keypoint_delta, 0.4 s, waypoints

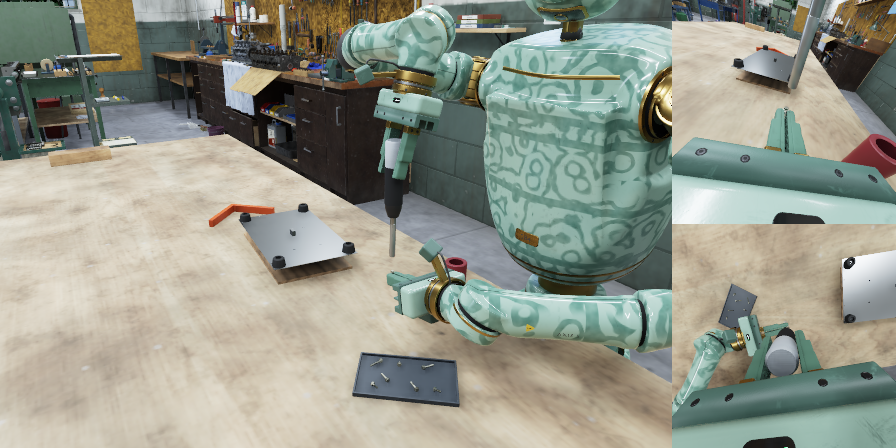R 88 221 790, -23 97 -12, -48 0 88, 31. L 97 421 783, -47 20 86, 88 -1 48, 2. Base. Camera 1251, -1 37 93, 100 2 0

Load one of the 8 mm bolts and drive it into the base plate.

R500503500486499526516499472 L500500500504499502497499498 B500500500
